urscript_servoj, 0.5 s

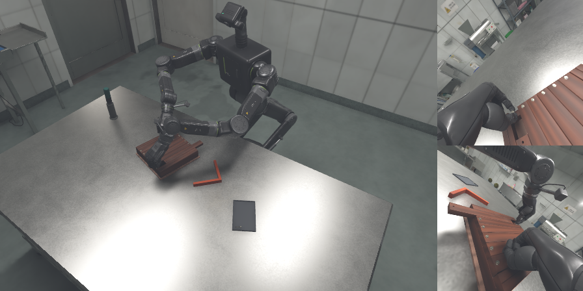R joints 82 24 -88 92 46 -32 35, 572 75 37, 22 28 -93, 60 72 36, 0, tips 34 68 98, 21 43 63, 5 40 64, -10 38 59, -22 37 55. L joints 74 23 -47 61 35 -73 31, 720 222 56, 0 0 -100, -100 -9 0, 0, tips 16 -37 125, 17 -54 126, 7 -45 70, -10 -41 62, -22 -41 56. Torso joints 189. Base. Camera 1043 1152 1059, -43 -59 -68, -81 59 1
servoj([1.4284, 0.4155, -1.5424, 1.5977, 0.7964, -0.5556, 0.6175]) # right
rq_move(255) # right
set_thumb([0.034, 0.068, 0.098]) # right
set_index([0.021, 0.043, 0.063]) # right
set_middle([0.005, 0.040, 0.064]) # right
set_ring([-0.010, 0.038, 0.059]) # right
set_little([-0.022, 0.037, 0.055]) # right
servoj([1.2945, 0.3955, -0.8167, 1.0695, 0.6057, -1.2708, 0.5326]) # left
rq_move(255) # left
set_thumb([0.016, -0.037, 0.125]) # left
set_index([0.017, -0.054, 0.126]) # left
set_middle([0.007, -0.045, 0.070]) # left
set_ring([-0.010, -0.041, 0.062]) # left
set_little([-0.022, -0.041, 0.056]) # left
set_torso([0.189])
set_base([0.000, 0.000, 0.0000])

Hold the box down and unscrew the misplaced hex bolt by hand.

servoj([1.4036, 0.4096, -1.5513, 1.5824, 0.7614, -0.5554, 0.6203]) # right
set_thumb([0.032, 0.055, 0.108]) # right
set_index([0.021, 0.042, 0.064]) # right
servoj([1.2997, 0.3928, -0.8160, 1.0629, 0.6073, -1.2709, 0.5294]) # left
rq_move(253) # left
set_thumb([0.007, -0.036, 0.124]) # left
set_index([0.025, -0.055, 0.125]) # left
set_middle([0.007, -0.045, 0.069]) # left
set_ring([-0.010, -0.041, 0.063]) # left
set_little([-0.021, -0.041, 0.056]) # left
set_base([0.000, 0.000, -0.0003])
